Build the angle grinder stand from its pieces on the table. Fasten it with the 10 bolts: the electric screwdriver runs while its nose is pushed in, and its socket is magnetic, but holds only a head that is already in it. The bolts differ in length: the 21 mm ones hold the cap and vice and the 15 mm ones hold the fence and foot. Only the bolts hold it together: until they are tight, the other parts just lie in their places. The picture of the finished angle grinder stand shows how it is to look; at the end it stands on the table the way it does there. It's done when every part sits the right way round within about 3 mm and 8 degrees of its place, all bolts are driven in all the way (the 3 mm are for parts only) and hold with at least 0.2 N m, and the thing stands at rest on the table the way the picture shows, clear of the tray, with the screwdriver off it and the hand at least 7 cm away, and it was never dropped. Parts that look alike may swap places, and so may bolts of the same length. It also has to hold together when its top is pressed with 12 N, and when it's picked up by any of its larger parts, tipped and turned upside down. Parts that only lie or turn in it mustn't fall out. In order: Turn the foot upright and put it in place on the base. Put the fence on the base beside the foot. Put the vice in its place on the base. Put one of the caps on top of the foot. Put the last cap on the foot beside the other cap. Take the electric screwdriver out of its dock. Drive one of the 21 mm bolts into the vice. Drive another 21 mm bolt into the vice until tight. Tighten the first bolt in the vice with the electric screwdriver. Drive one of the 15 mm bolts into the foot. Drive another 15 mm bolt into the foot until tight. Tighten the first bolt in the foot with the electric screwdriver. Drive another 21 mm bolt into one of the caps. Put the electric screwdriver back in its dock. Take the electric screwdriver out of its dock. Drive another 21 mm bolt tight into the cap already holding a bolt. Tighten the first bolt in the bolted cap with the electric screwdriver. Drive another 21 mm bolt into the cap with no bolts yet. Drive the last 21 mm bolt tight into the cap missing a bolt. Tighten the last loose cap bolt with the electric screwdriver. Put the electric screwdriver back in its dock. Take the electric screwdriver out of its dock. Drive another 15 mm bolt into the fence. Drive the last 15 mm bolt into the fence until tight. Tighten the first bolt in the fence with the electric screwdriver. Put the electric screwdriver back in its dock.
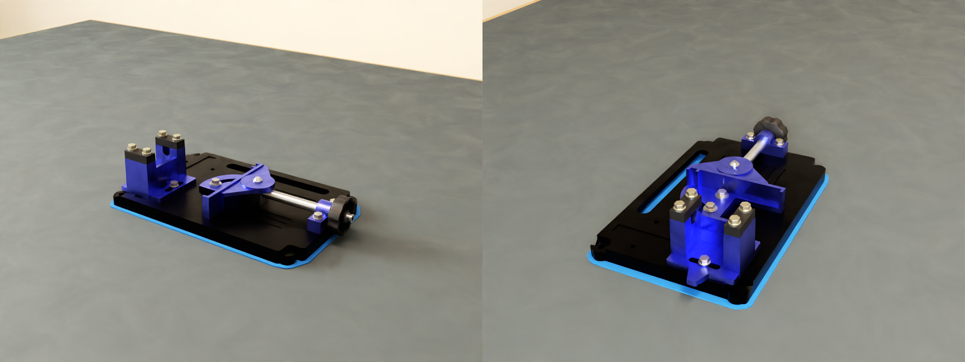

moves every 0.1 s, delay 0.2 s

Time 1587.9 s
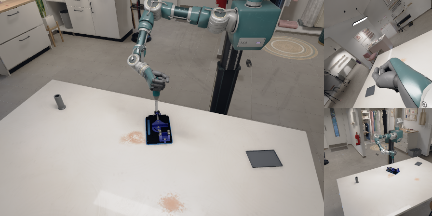C541 R510637449597517481480505402000t535565602i521542564m505537568r491530567l480528567e490585547

Rm500505488 B493476500
B492473499
B491470499
B490467500
B489464500
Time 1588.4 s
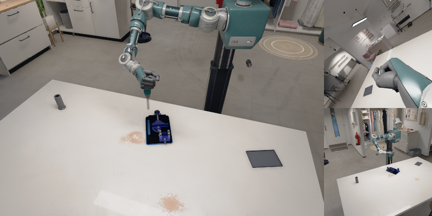C541 R498637453597517481480505402000t535565602i521542564m505537568r491530567l480528567e478585551

B489461500
B488459499
Rl498510481 B488457500
B487455500
B486453500
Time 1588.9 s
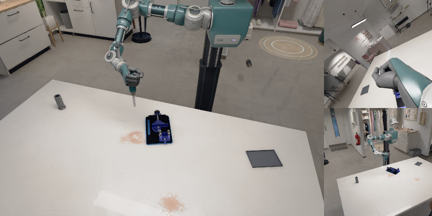C541 R478637459597517481480505402000t535565602i521542564m505537568r491530567l480528567e458585557

B486452499
B486450499
B485449500
B485448500
B485448500
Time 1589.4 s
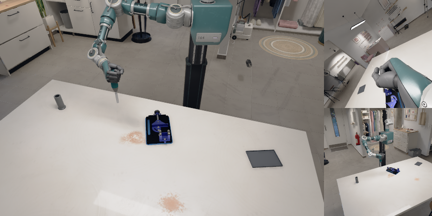C541 R453637467597517481480505402000t535565602i521542564m505537568r491530567l480528567e434585565

B485448499
B485448500
B485448500
Rl499511480 B485448500
B485449499
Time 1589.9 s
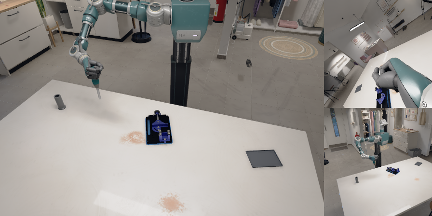C541 R427637475597517481480505402000t535565602i521542564m505537568r491530567l480528567e407585573

B485450499
B486451499
B486452500
B487454500
B487456500
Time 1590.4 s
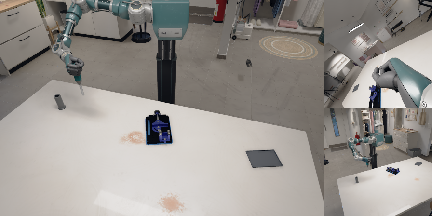C541 R402637483596517480479505402000t535565602i521542564m505537568r491530567l480528567e382585581

B488458500
B488460500
B489462500
B490465499
Rl498510481 B491468499
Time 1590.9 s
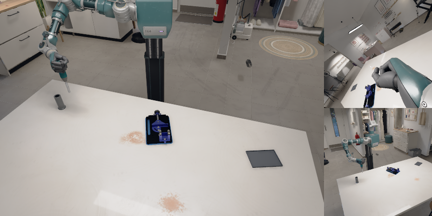C541 R381637490596517480479505402000t535565602i521542564m505537568r491530567l480528567e361585588

B491471500
B492474500
B493477500
B495481500
B496484500
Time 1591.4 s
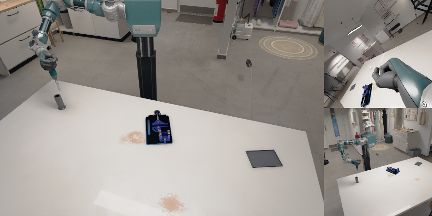C541 R366637494596517480479505402000t535565602i521542564m505537568r491530567l480528567e347585592

B497488500
B497491500
B498495500
hold
hold
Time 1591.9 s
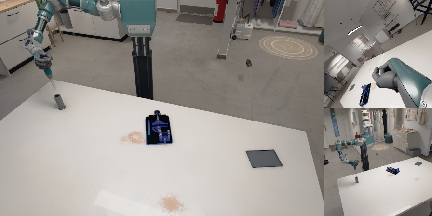C541 R360637496596517480479505402000t535565602i521542564m505537568r491530567l480528567e341585594

Rl499511480
hold
hold
hold
hold
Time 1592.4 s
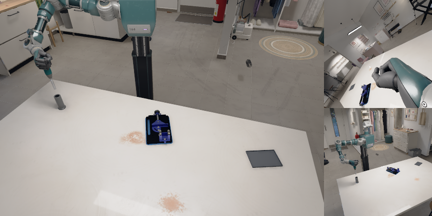C541 R360637496596517480479505402000t535565602i521542564m505537568r491530567l480528567e341585594

hold
hold
hold
hold
hold
hold
Rl498510481
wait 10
Rl499511480
hold
hold
hold
hold
hold
hold
hold
hold
hold
Rl498510481
Rm499505488
hold
hold
hold
hold
hold
hold
hold
hold
hold
R501501500
R501503500l499511480
R501505500m500505487
R501505500
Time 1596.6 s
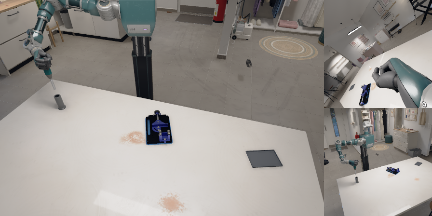C541 R360638496596517480479505402000t535565602i521542564m505537568r491530567l480528567e341585594

R501505499
R501504499
R501505500
R500505500
R500505500
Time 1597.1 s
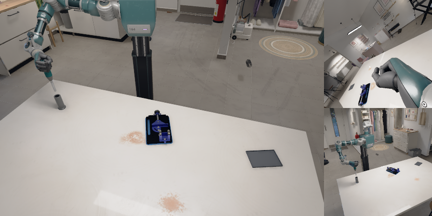C541 R360641495596517480479504402000t535565602i521542564m505537568r491530567l480528567e340586592

R500504499
R501504500
R501505500
R501505500
R501505500
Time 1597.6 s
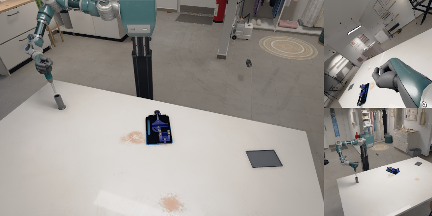C541 R360644495596517480479505402000t535565602i521542564m505537568r491530567l480528567e340587590

R501505501r499513483
R502505502m500505488
R502505501
R502505501
R501505500
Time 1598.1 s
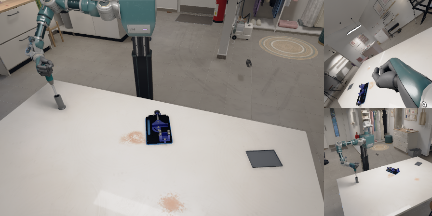C541 R360647495596517480479505402000t535565602i521542564m506537568r492530567l480528567e339589588

R501505500
R501505500
R501505501l498510481
R501503501
R501501501
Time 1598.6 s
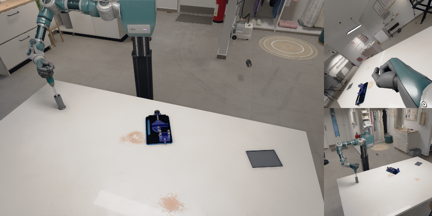C541 R360650494596517480479505402000t535565602i521542564m506537568r492530567l480528567e339590586

Rr498513484
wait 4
R501502501
R501506501
R501513501
R501519501
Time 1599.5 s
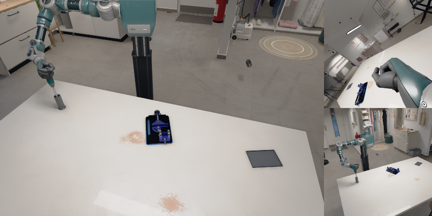C541 R360652495596517480479505402000t535565602i521542564m506537568r491530567l480528567e339590585

R502522501r498513483
R502522500
R502519501
R502517502
R501511502l499511480
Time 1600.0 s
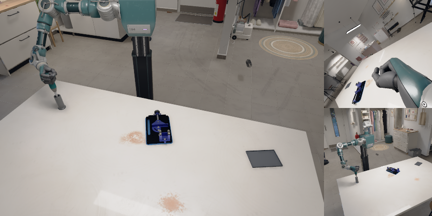C541 R360662494597517480479504402000t535565602i521542564m506537568r491530567l480528567e338595578

R501504501
hold
hold
hold
hold
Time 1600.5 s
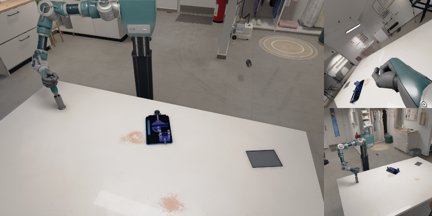C541 R360666495597517480479505402000t535565602i521542564m506537568r491530567l480528567e338596576

R501499501
R501501501m499505488
R501503501
R502504502l498511481
R502504502
R501503501
R500503501
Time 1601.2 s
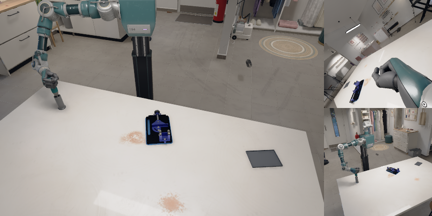C541 R360667495597517480479504402000t535565602i521542564m505537568r491530567l480528567e338597575

R501504501
R501504501
R502503501
R501503501
R501504501
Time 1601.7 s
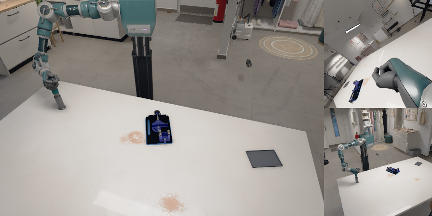C541 R360670495596517480479505402000t535565602i521542564m505537568r491530567l480528567e338598573

R501504501
R501504501
R501499501m500505488
R501498500
R501498500
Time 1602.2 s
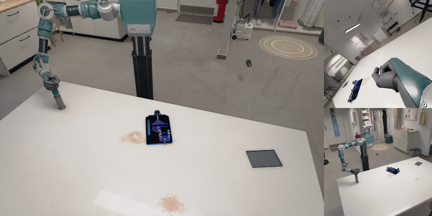C541 R360671495596518480479504402000t535565602i521542564m505537568r491530567l480528567e338599572

hold
hold
hold
hold
hold
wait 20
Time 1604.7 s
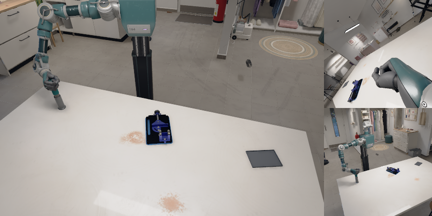C541 R360671495596518480479505402000t535565602i521542564m505537568r491530567l480528567e338599572

hold
hold
hold
Rl498510480
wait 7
Rl499511481
hold
hold
hold
hold
R502499501500500500500m500501498r499504495l499507490
Rt502502500i500500503
Rt512506498i501505513m500504507r499504498l499507490
Rt523517491i502517530m500514523r499510510l498507497
Rt525525482i502529534m499528534r497526526l494515511
R500500500t517522481i501531525m498540532r496541533l491527518
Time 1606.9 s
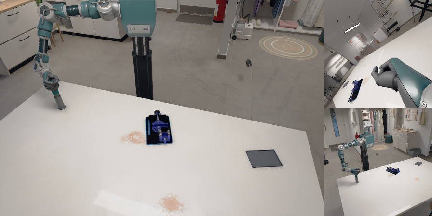C541 R360671495596517480479505402000t548571601i521546579m507542578r490533572l479532570e338599572

Rt507515484i500518510m499528517r498533521l494528515
Rt500507493i500509504m501517506r499517508l494523509
Rt500504496i501506501m501508502r500509503l496512504
Rt499501500r500506502
R501499501
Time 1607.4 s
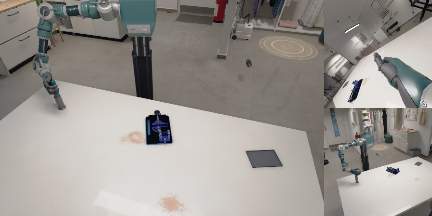C541 R360671495596517480479505402000t565595580i523577605m505582610r487574604l470567590e338599572

R499498499i500501500r500502500l499501500
R496496498
R492494495
R488493493499500500500
R483491490
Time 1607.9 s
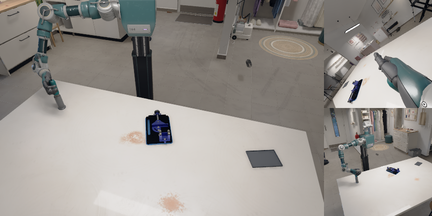C541 R358670494596517480479505402000t564595580i523580605m505584611r487578605l468569591e338599572

R479488488
R474486485
R472486483
R471485483
R473485484
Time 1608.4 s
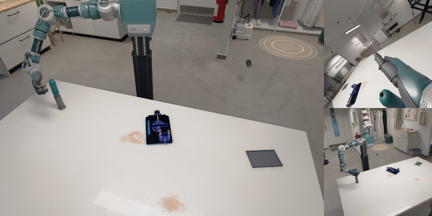C541 R346665487596517480479504402000t564595580i523580605m505584611r487578605l468569591e338601567

R476485486500500500500
R480488488
R489492493
R497496498
hold
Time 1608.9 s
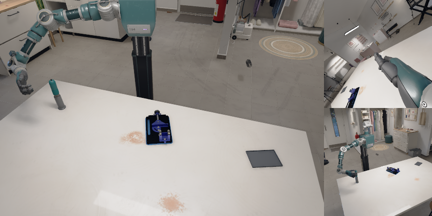C541 R334659479597517480479505402000t564595580i523580605m505584611r487578605l468569591e340605560

hold
hold
hold
hold
hold
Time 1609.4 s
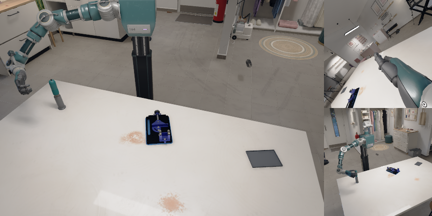C541 R334659479597517480479505402000t564595580i523580605m505584611r487578605l468569591e340605560

hold
hold
hold
hold
hold
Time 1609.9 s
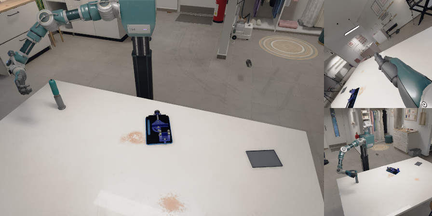C541 R334659479597517480479505402000t564595580i523580605m505584611r487578605l468569591e340605560

done
